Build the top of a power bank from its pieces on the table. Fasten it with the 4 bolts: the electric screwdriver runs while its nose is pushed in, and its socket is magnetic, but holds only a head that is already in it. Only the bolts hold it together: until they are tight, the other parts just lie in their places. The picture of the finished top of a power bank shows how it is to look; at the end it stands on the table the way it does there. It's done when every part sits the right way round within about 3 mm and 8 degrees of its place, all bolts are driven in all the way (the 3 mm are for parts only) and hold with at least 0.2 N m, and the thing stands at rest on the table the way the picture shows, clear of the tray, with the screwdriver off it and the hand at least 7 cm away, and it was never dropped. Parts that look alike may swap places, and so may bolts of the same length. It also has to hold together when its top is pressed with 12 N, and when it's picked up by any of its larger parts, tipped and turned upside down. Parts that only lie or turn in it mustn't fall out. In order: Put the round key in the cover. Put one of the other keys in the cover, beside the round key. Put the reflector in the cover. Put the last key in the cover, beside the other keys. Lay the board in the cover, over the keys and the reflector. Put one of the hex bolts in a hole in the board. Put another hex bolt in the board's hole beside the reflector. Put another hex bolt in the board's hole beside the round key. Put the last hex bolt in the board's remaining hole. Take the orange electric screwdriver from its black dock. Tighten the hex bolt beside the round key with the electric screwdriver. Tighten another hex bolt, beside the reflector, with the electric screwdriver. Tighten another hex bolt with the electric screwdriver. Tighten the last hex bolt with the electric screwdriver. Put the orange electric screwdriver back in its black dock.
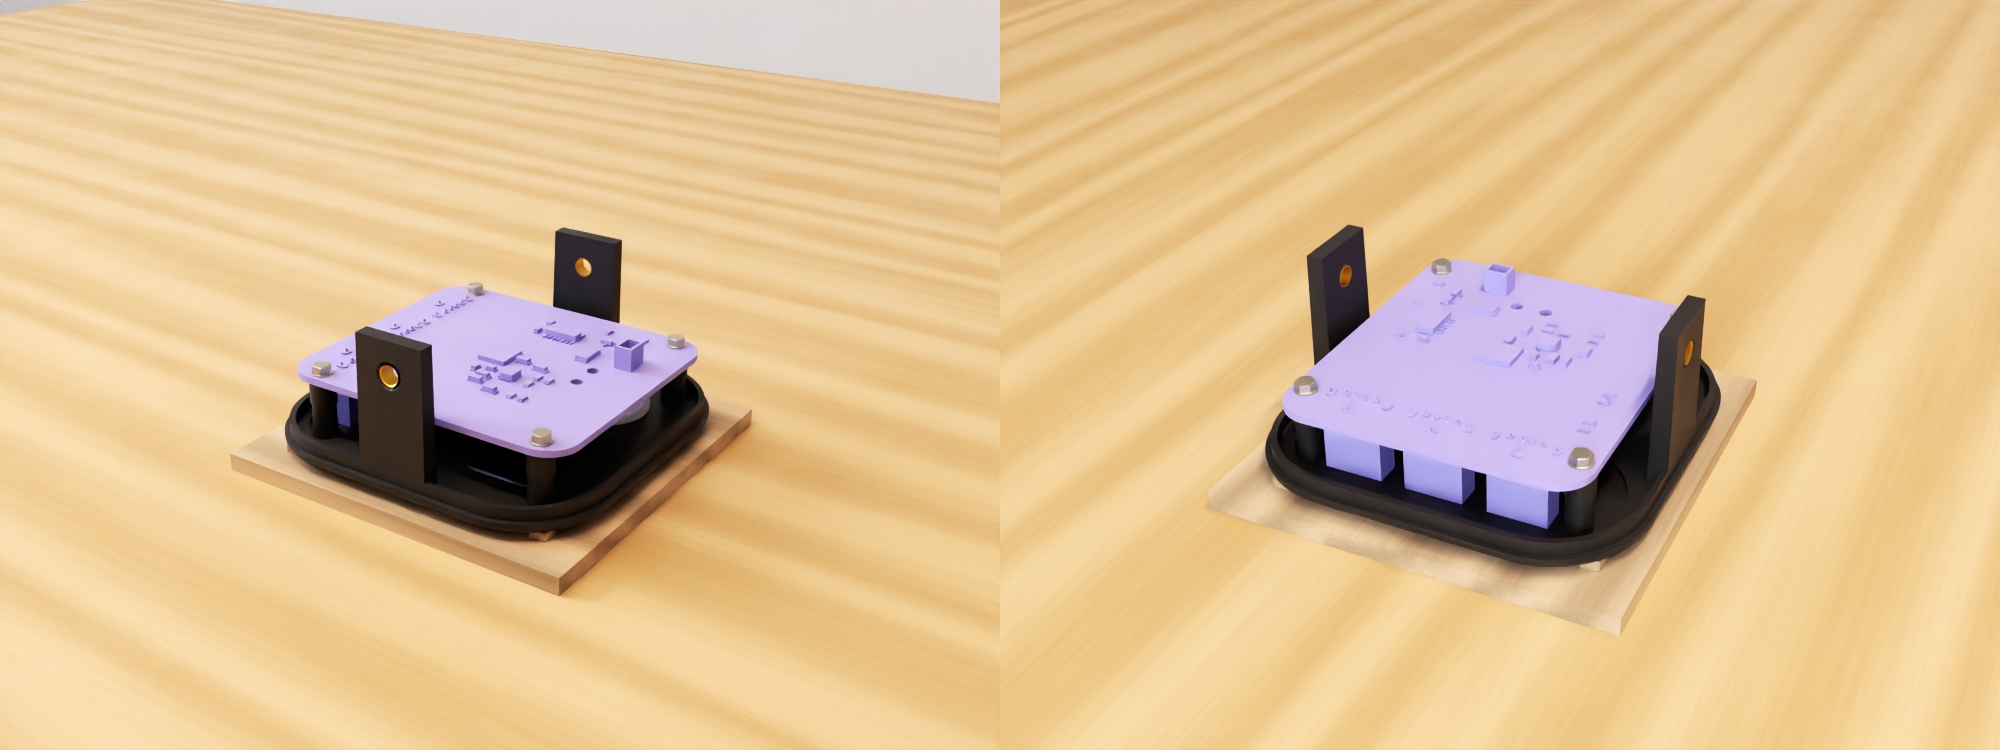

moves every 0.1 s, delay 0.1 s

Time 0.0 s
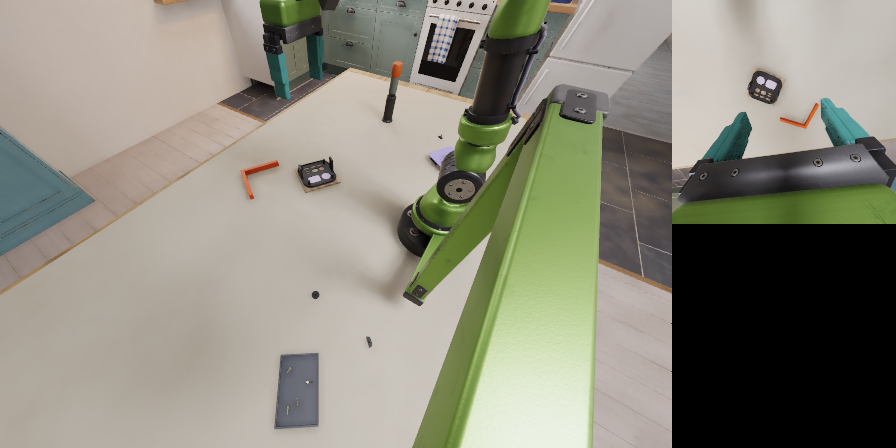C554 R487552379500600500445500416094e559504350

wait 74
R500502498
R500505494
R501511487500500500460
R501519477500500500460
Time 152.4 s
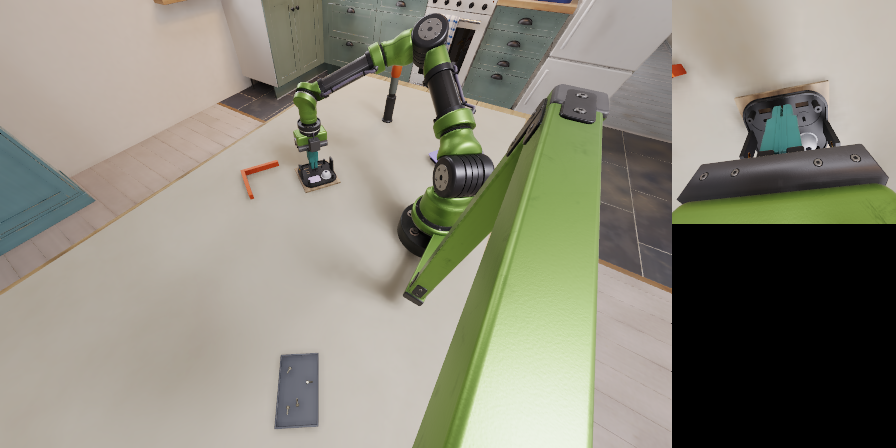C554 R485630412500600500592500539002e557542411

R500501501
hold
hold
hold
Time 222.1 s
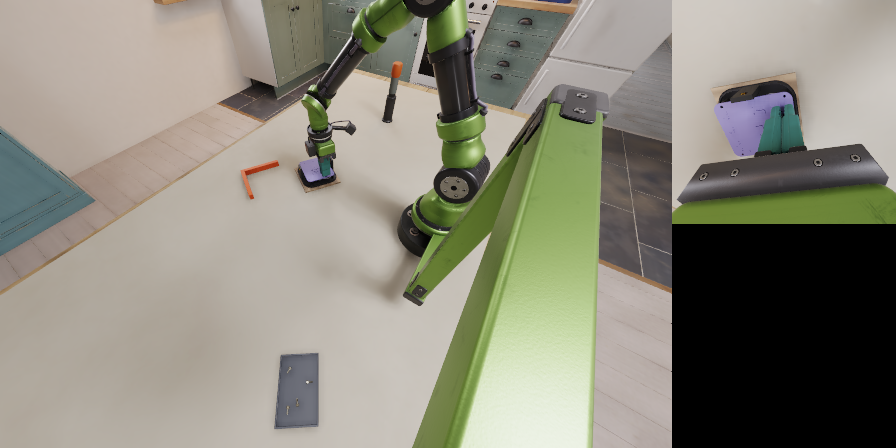C554 R496625397506600502540499408005e540513367

hold
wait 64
R500500501
R500500501499499500500
R500501501
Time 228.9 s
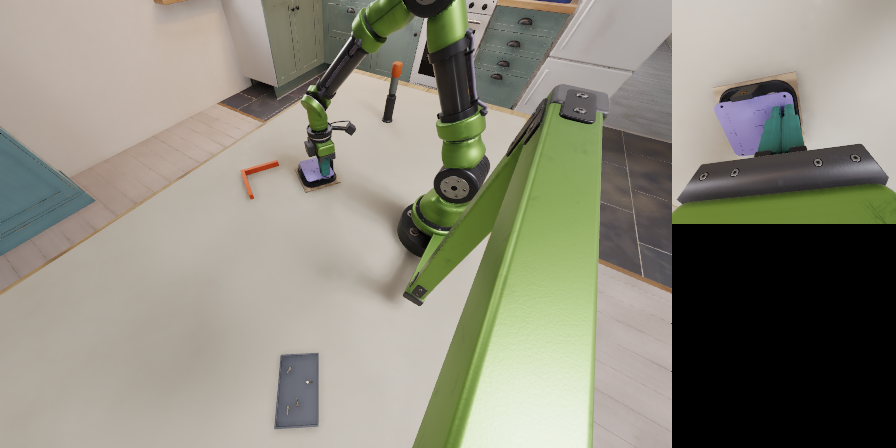C554 R496625397506600502539500408005e540513367

R500501500499500500500
R500501500
hold
R501501499
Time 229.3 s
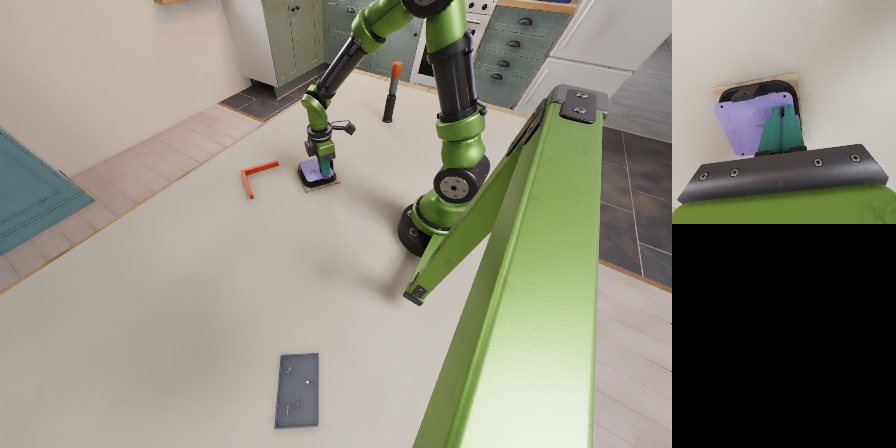C554 R496625397506600501540499408005e539513367

hold
hold
hold
R501501499
hold
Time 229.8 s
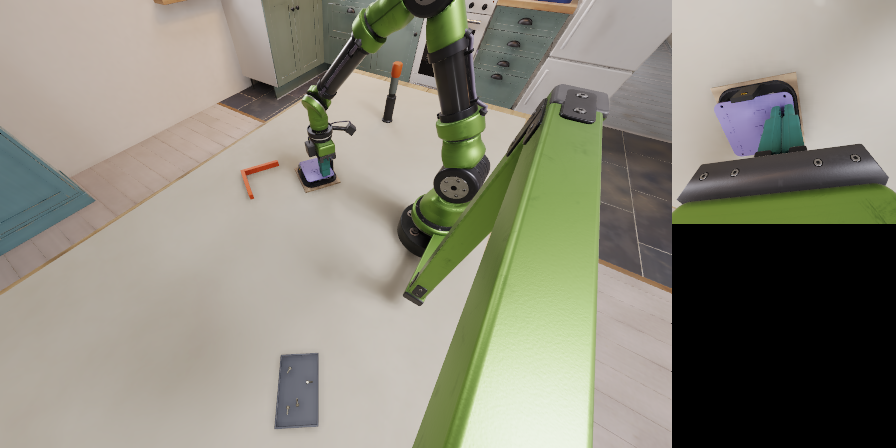C554 R496625397506600501540499408005e540513367

hold
hold
R500500501
hold
hold
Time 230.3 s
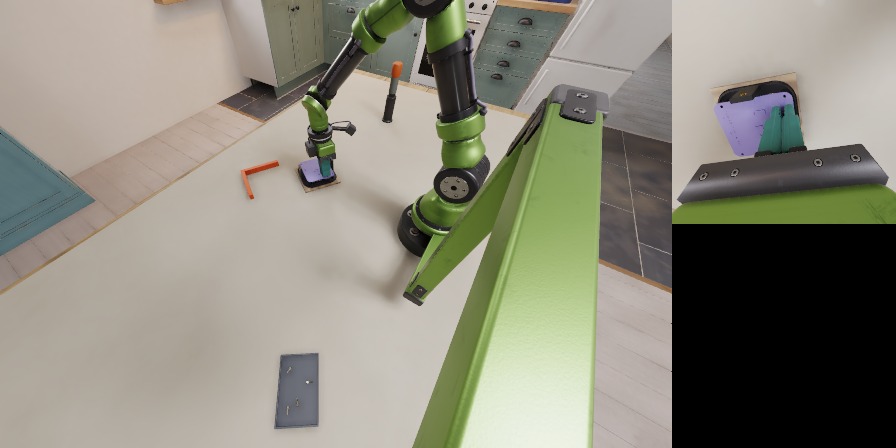C554 R496625397506600501540498408005e539513367

hold
hold
hold
hold
hold
hold
hold
R500501500
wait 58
R500501500500500500515
R500501500500500500507
hold
hold
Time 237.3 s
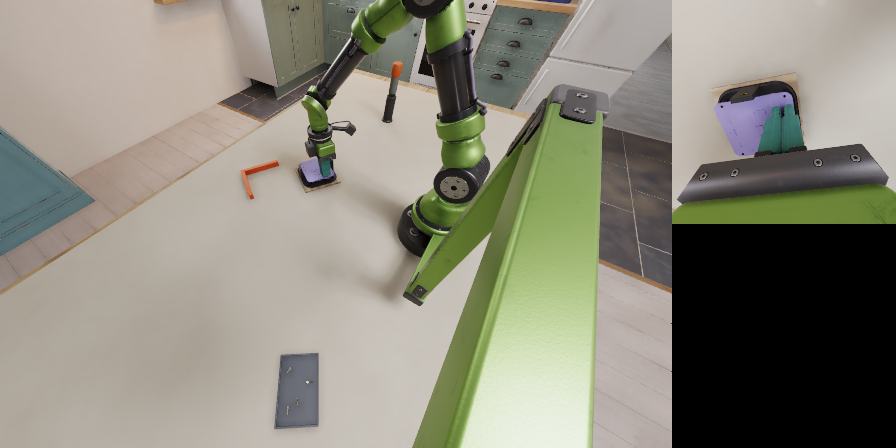C554 R496626397506600501540499408005e539513367

hold
R500500500
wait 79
R500495499
R500489496
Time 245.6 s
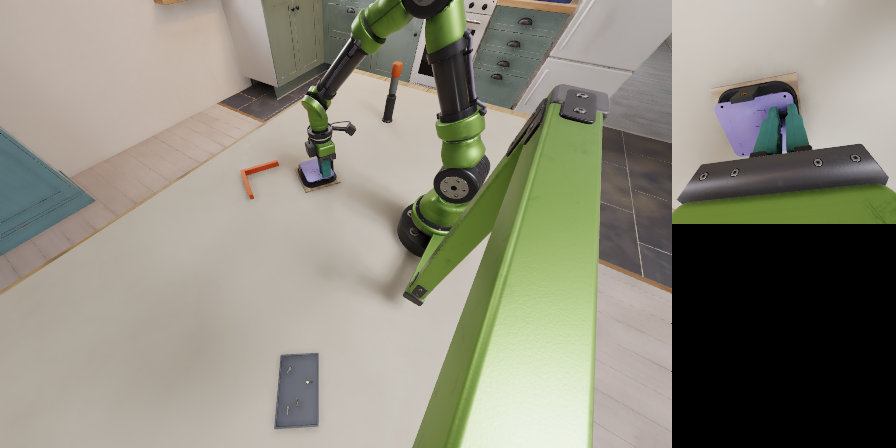C554 R496626397506600501540499408012e539513367

R499486485500499500500
R498485472500498500528
R497487459500495500500
R497490449499491500500
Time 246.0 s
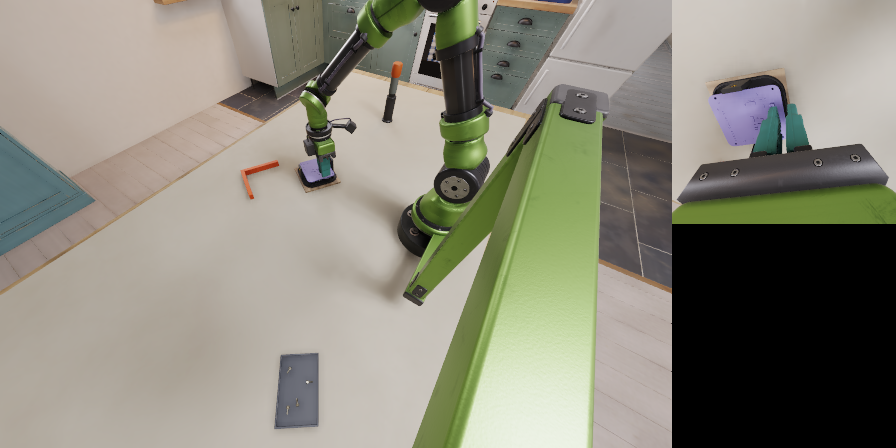C554 R496620391506600501541499409012e543510363

R497492445499488500500
R497493445500486500500
R496495446500486501500
R495496446499486501500
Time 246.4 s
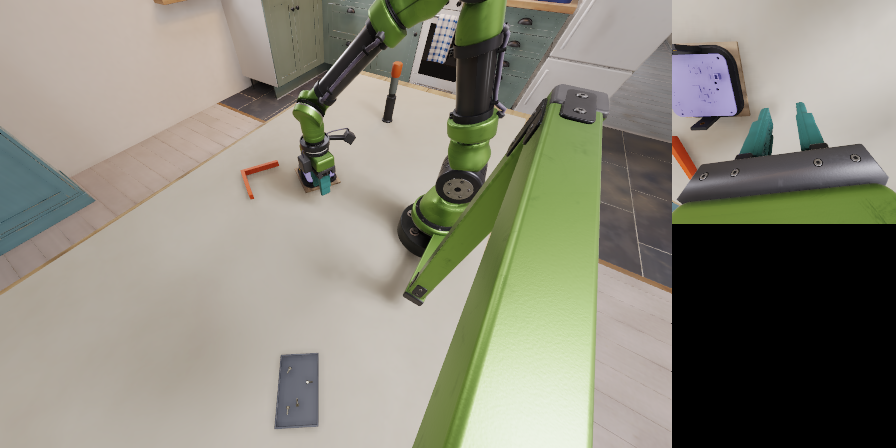C554 R495616369505600502556499417040e548507354

R494497446499485500500
R494498445499485500500
R495498445499485501500
R496498446499486501500
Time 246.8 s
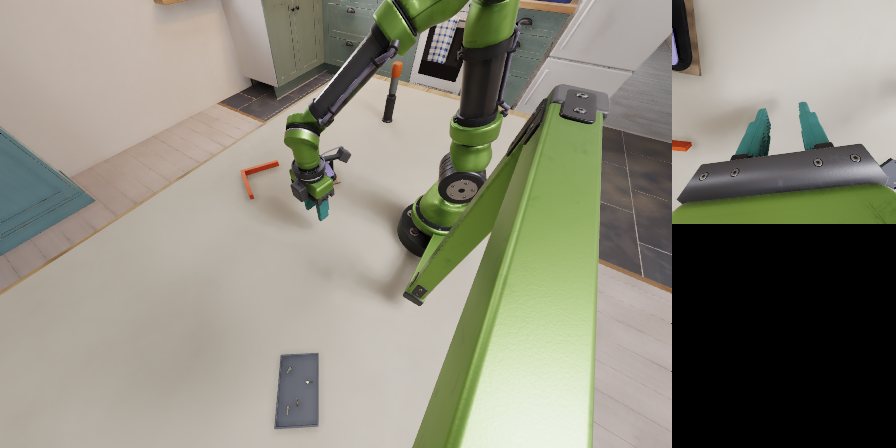C554 R493615345504600503572499431040e549506349

R496498446499486501500
R496499446499485500500
R496499445499485500500
R496500445499486501500
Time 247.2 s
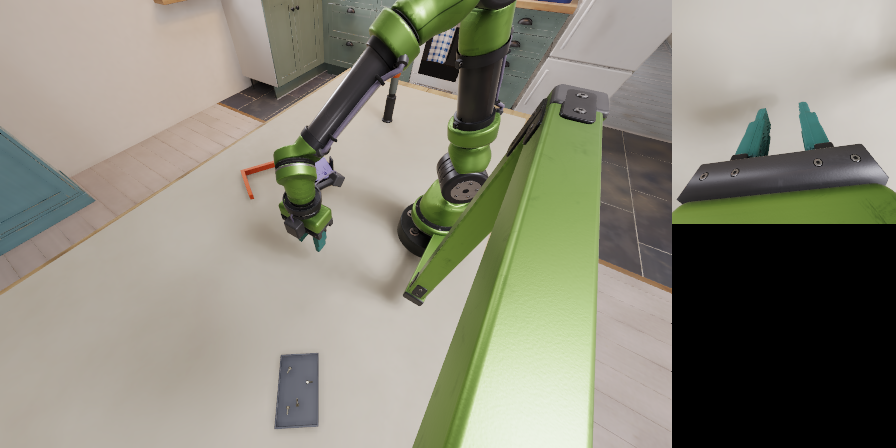C554 R491614322503600503585499448040e545507344

R496500445499486501500
R496500445499485501500
R496499445499485500500
R496500446499486500500
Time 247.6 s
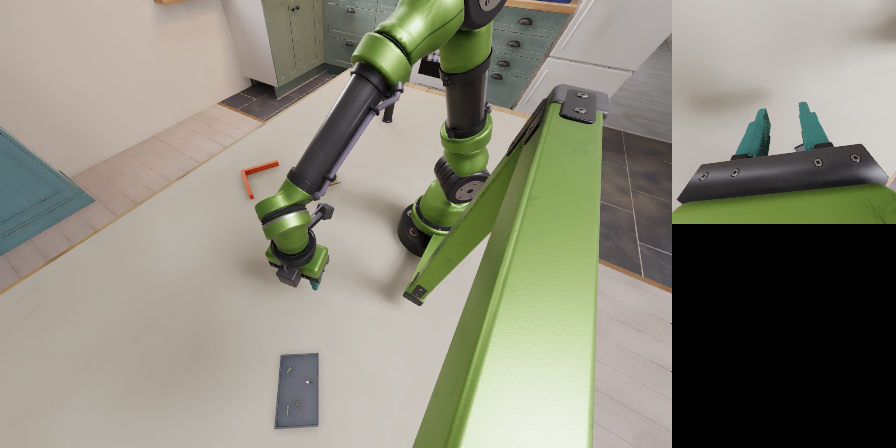C554 R490614298501600502595500468040e537511338

R496501445498486501500
R497502444498485501500
R497502445499486501500
R497503447499488500500e478524476
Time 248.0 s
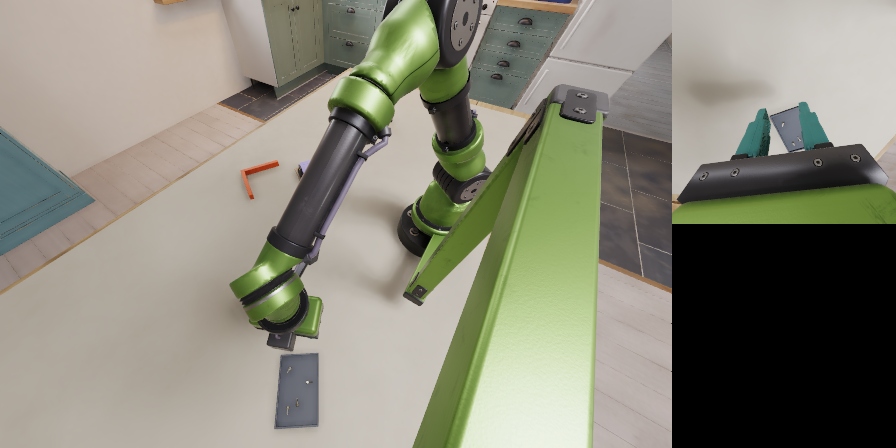C554 R489614274500600501599500489040e528517328

R497503454499490500500e477526481
R497503461499493501500e480526484
R498503468e484523486
R498504475499499500500
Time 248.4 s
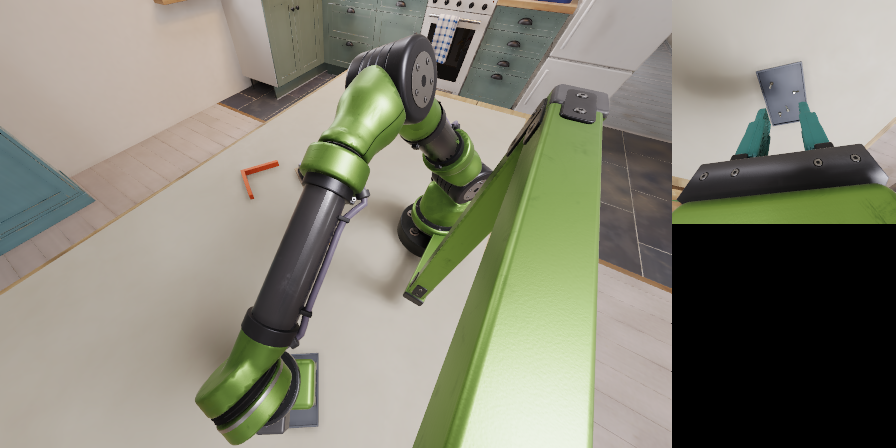C554 R488616254500600501600500504040e519528318

R498504484e492515491
R499504490
hold
R500501499
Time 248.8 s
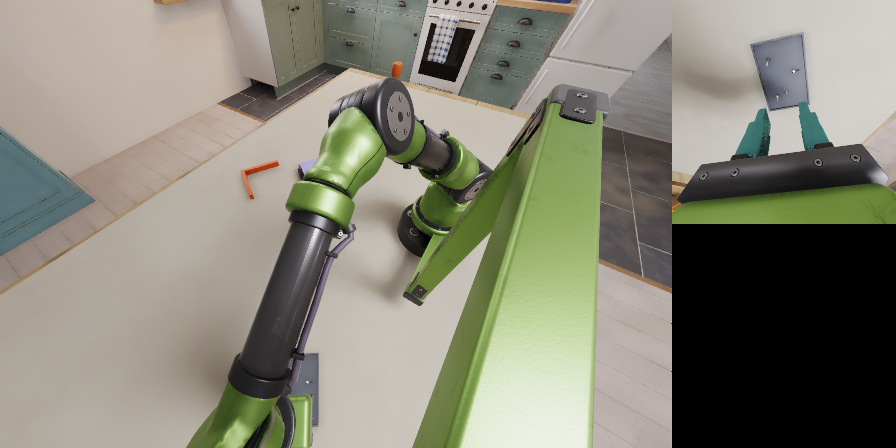C554 R487617246500600500600500505040e516535314

hold
hold
R500500500
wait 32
R500496500e498501502
R500490500
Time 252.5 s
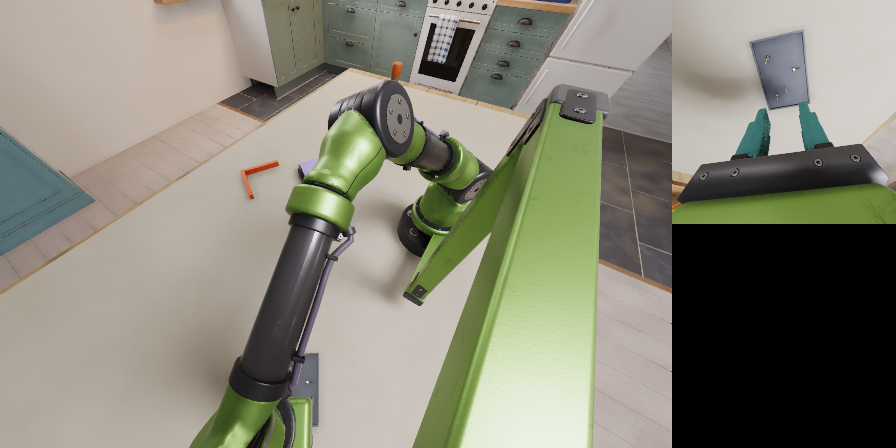C554 R487617246500600500600500505040e516535314

R499485502498502500500e499495510
R498482505493505500473
R495487511488509500500
R493496517483512501500
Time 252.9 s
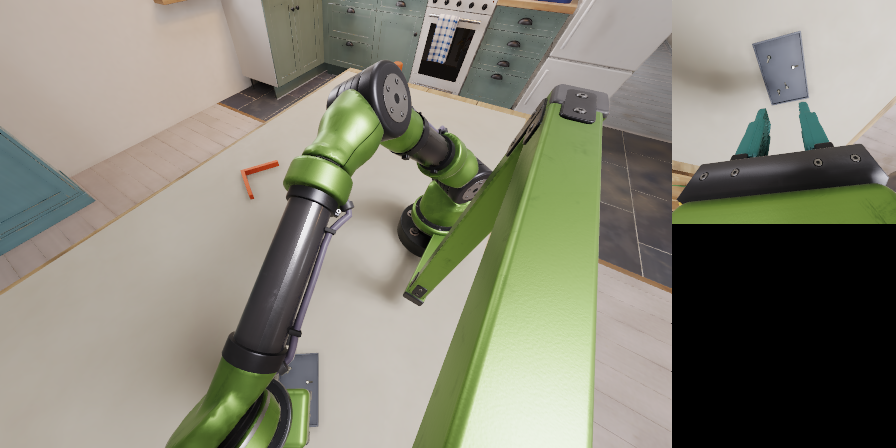C554 R487611247500600493600500500040e515533319

R493507519480515502500
R495514518477517503500
R496519516477518505500
R496521514477518507500
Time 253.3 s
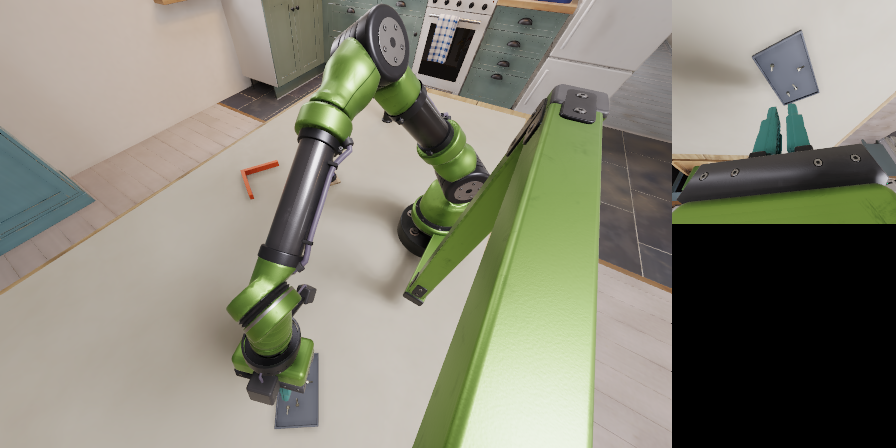C554 R484615255491593464597500477013e516526337

R497520510480515507500
R500518506485511505500
R501514503488509505500
R499512503489508505500
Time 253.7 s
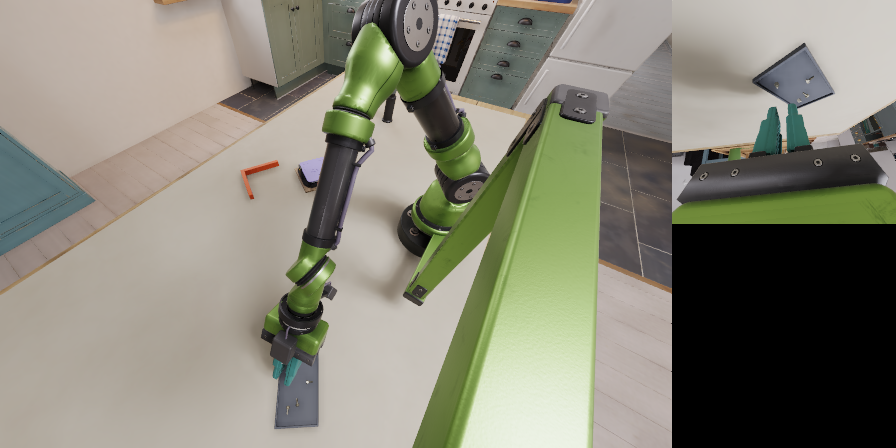C554 R483624260473578444590500456013e525519333

R497510503491507505500
R496512503495505504500e498506485
R498511501498502502500
R500509501499501501500
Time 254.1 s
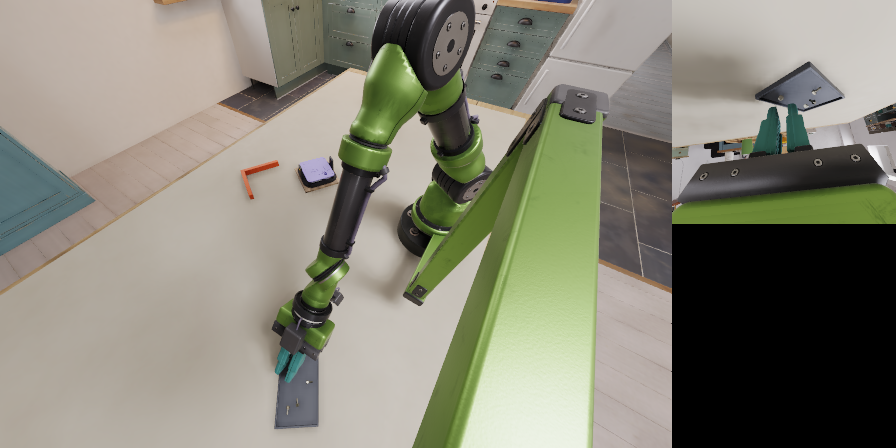C554 R482628261465571440586500449013e527519325

R501506500
R500505500
R500503500e495503503
R500502499
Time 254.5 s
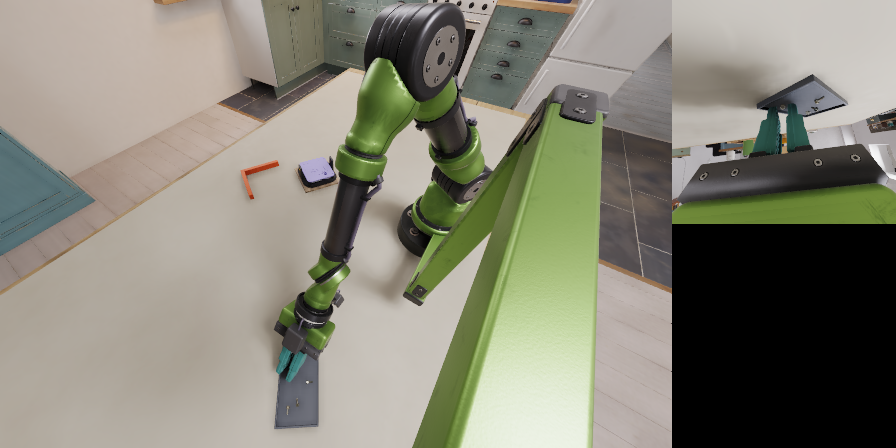C554 R482631261464571439586500449013e525521324

hold
hold
hold
hold
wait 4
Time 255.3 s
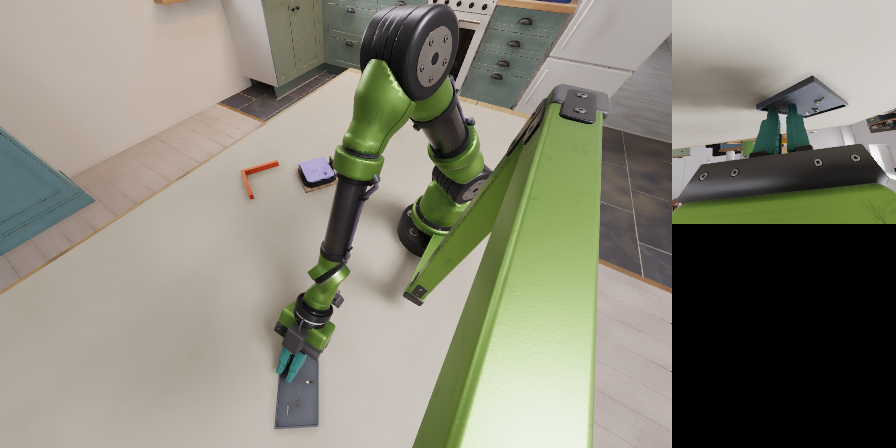C554 R482631261464571439586500449013e524522325

hold
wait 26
R500501500500500500497
hold
hold
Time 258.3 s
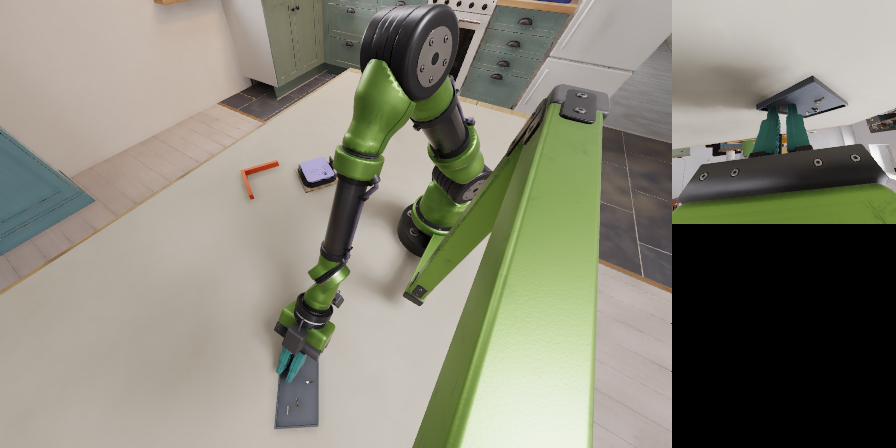C554 R482631261464571439586500449013e524522325

hold
R500501500500500500497
hold
hold
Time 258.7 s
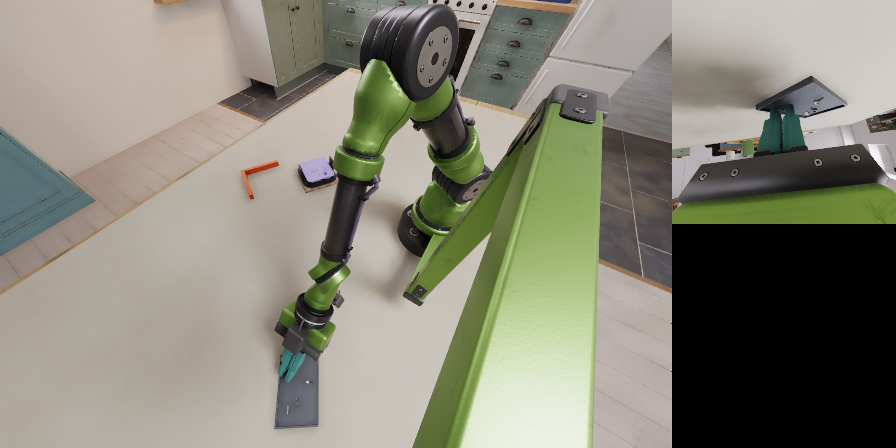C554 R482631260464571439586500449007e524522325

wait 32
R500496500
R500490501
R499483509
R498479521501501499500
R497478533504502497500
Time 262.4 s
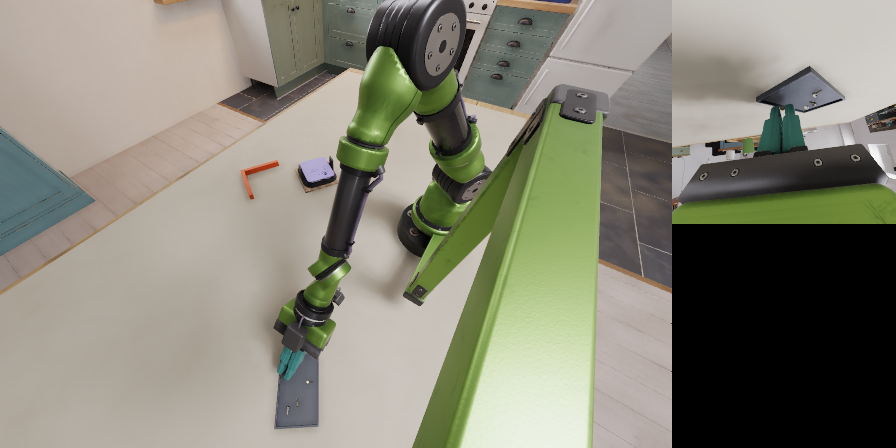C554 R482626263464571439586500449007e527517331

R498482542507504496500
R498487544508504495500
R498491540508505494500
R496491539509506493500
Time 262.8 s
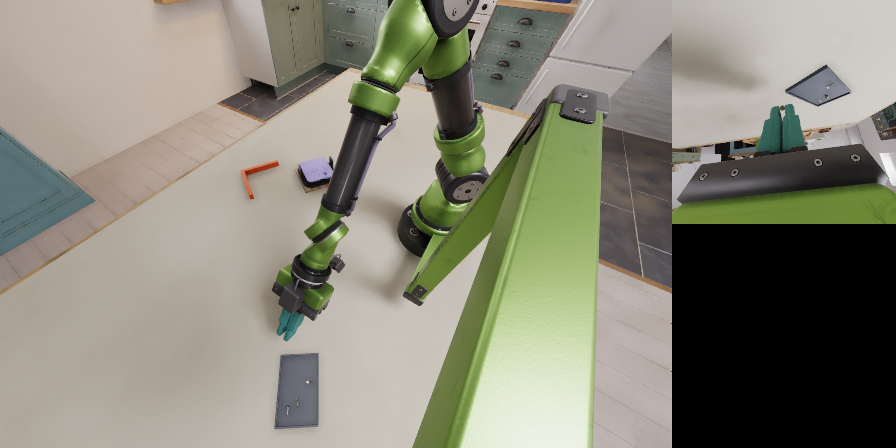C554 R481619280466579449583500444007e533513349

R497491542510506492500e505504547
R497490548511506491500
R498491550511506490500
R496492550511507490500
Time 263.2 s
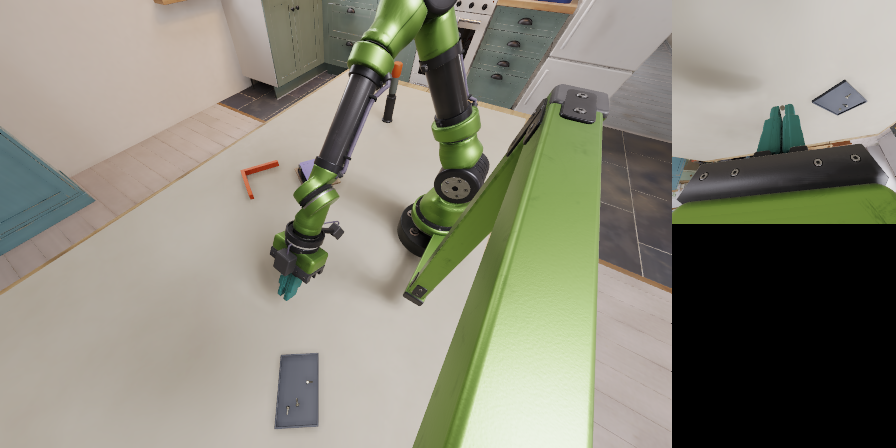C554 R480615297470588462578500438007e535514363

R497493551511507489500
R497494552511507489500
R497495552511507489500
R496496553511507489500
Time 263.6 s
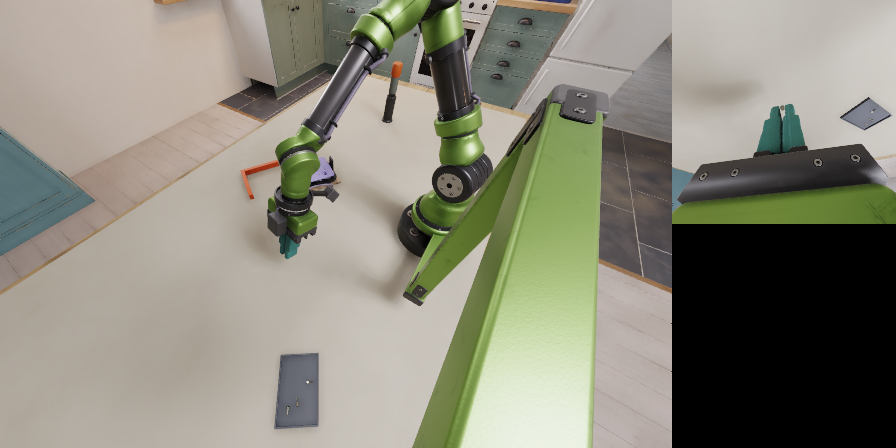C554 R479612319481596480571499430007e540514371

R496497553510507488500
R496497552510507488500
R497498552510507488500
R496499553509507488500
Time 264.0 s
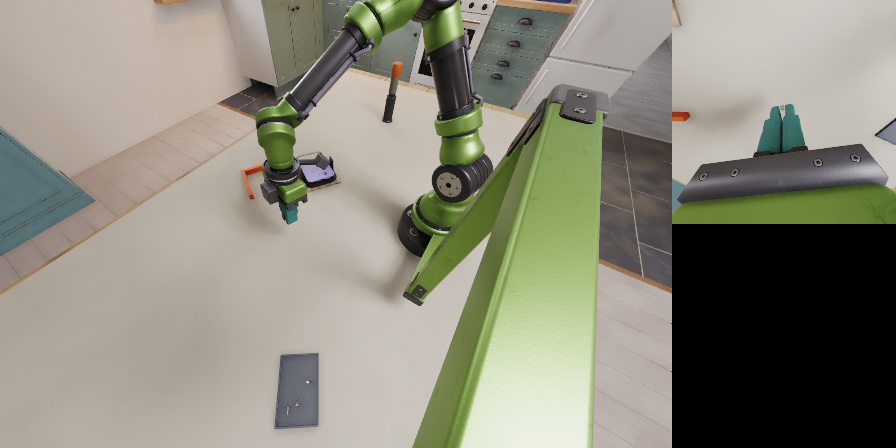C554 R477610341497600496564499423007e540515373

R497500554509507488500e486512509
R498501553509507487500
R498503552509507487500
R496504552508507487500
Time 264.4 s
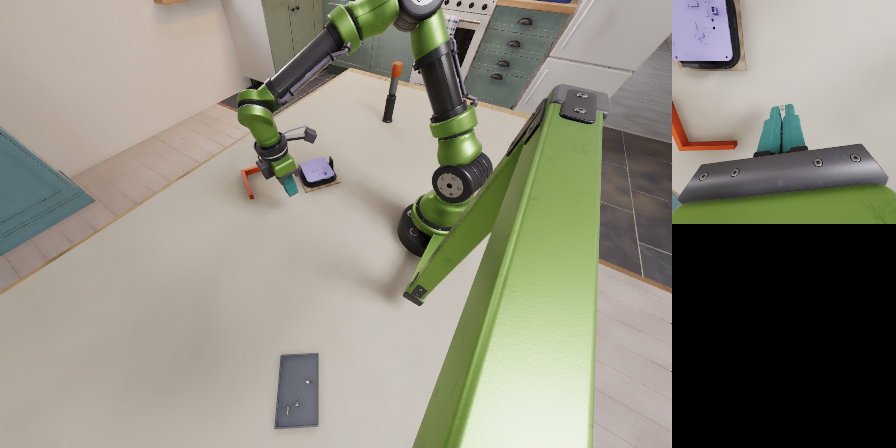C554 R476610364515598508555498416007e535519376

R497505553508507487500
R498507553507507487500
R498510551506507488500
R497512548506506489500
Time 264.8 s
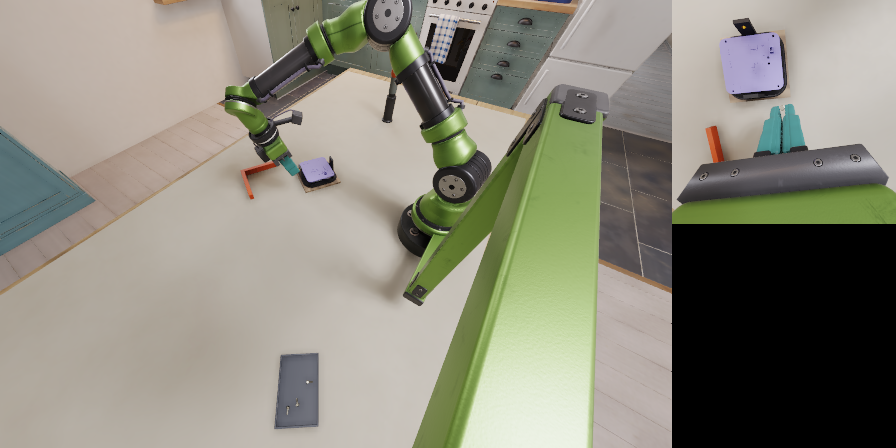C554 R474612387535592516545498411007e525528379

R496514540504504492500
R497516532503502495500
R498517522
R499517512e496513509
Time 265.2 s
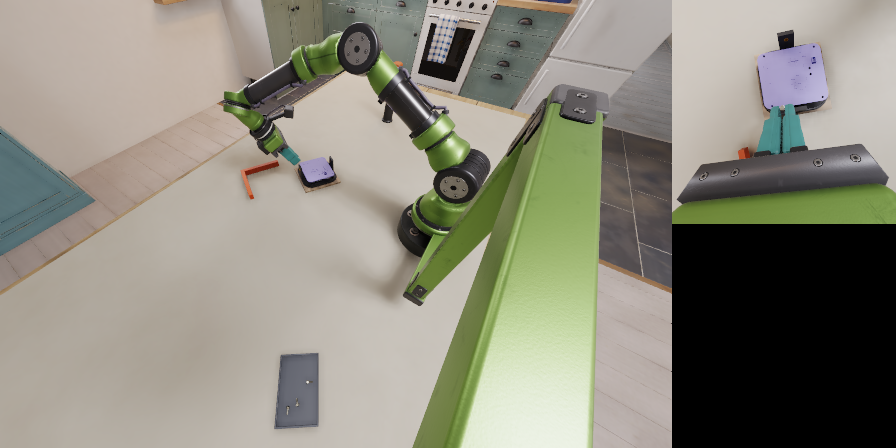C554 R473618404548586518539498408007e516539382

R500513505500500500500
R500509502
R500505501
R500503500
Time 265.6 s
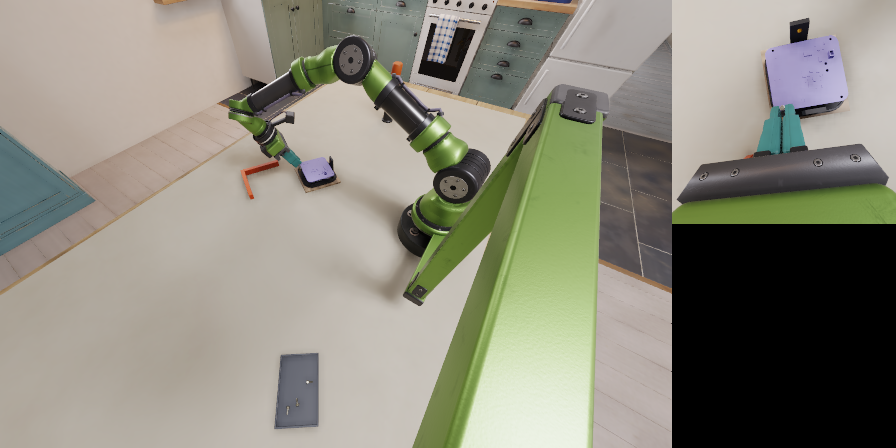C554 R473624408549585519539498408007e515543384

R500502500
R500501500
hold
hold
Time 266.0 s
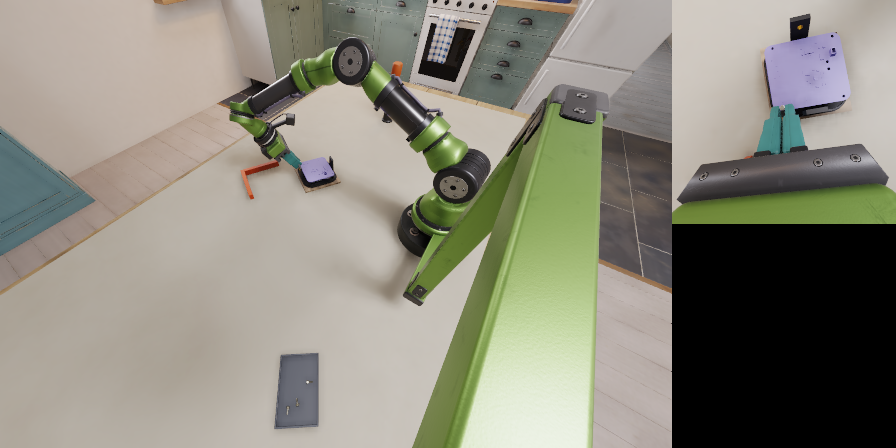C554 R473625408549585519539498408007e515544384

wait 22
R501500501
hold
R501501501
R500502501
R500503501
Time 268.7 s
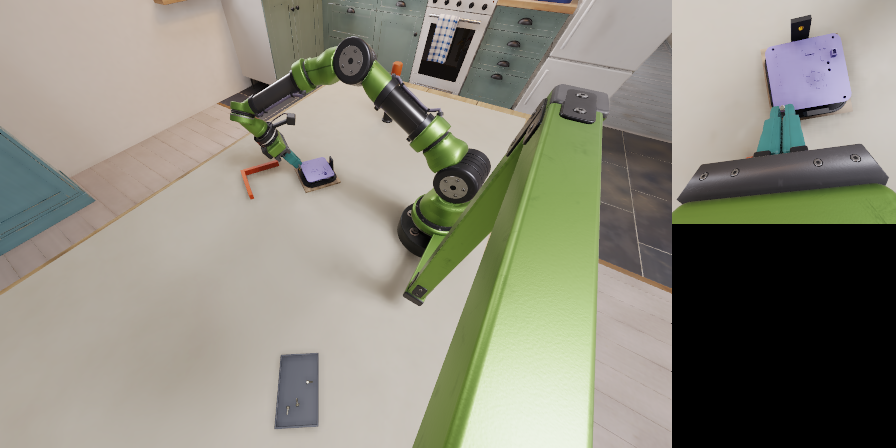C554 R473625408548585519539498408007e515544385

R500503500
R500503500
R500503500
hold
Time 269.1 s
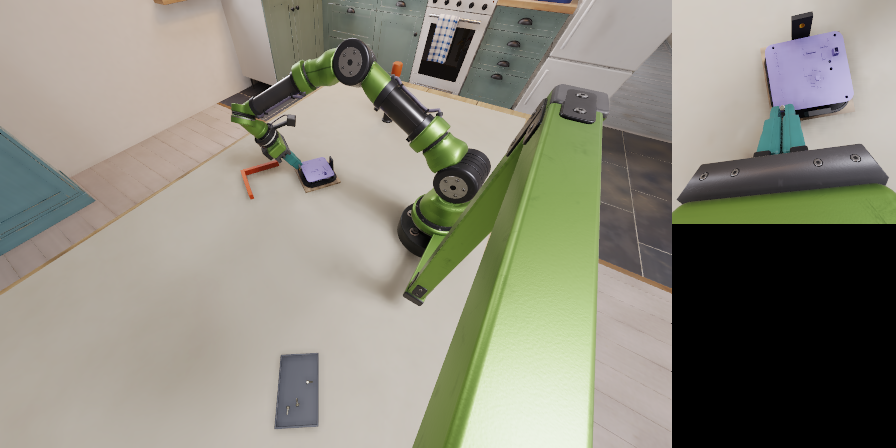C554 R473626408548585519539498408007e515544385

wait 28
R500501500
R500501500500500500506
hold
hold
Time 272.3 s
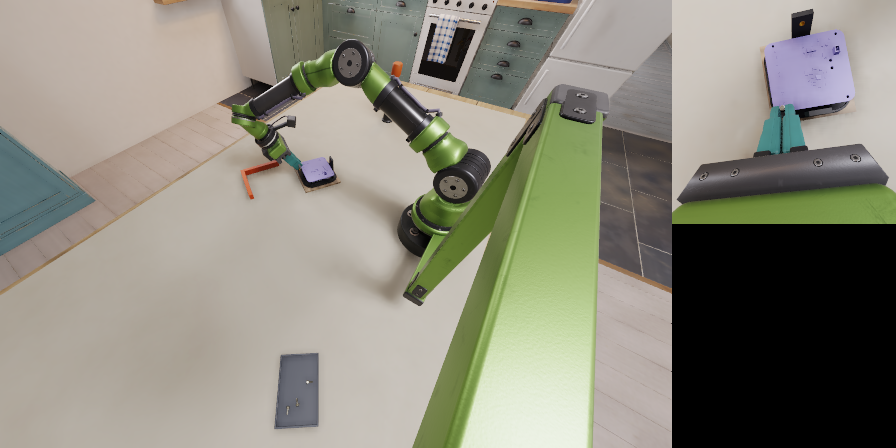C554 R473627408548585519539498408007e515545385

hold
hold
hold
hold
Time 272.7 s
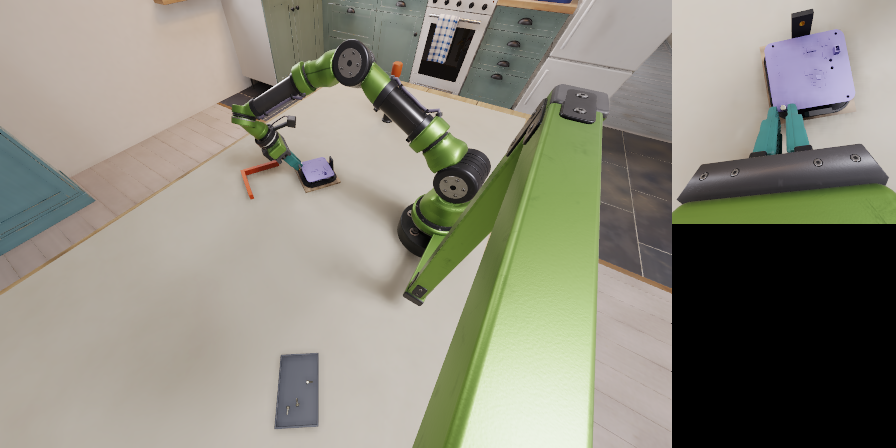C554 R473627408548585519539498408013e515545385

hold
hold
hold
hold
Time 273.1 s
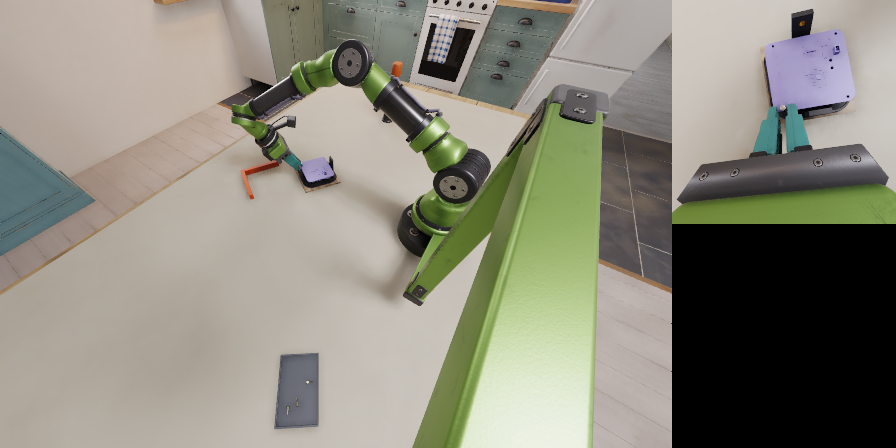C554 R473627408548585519539498408013e515545385

hold
hold
hold
hold
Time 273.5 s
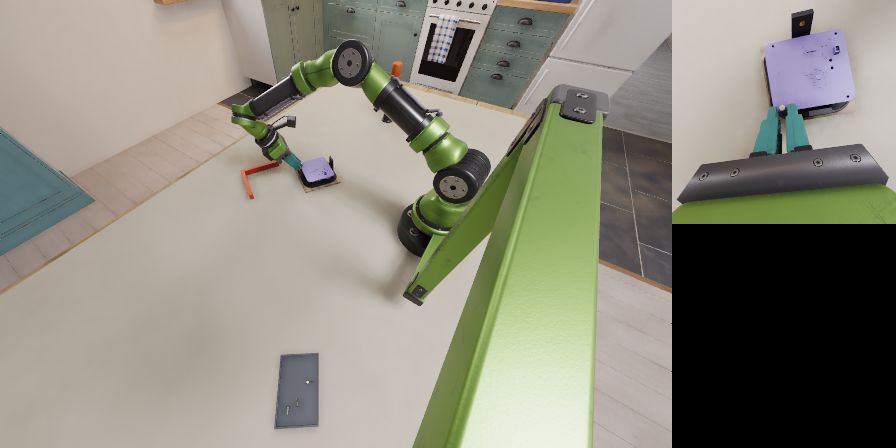C554 R473627408548585519539498408013e515545385

hold
hold
hold
hold
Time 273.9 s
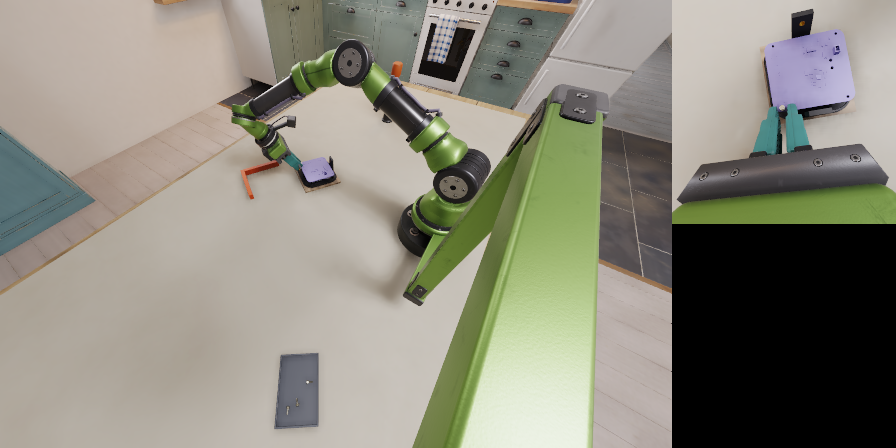C554 R473627408548585519539498408013e515545385

hold
hold
hold
hold
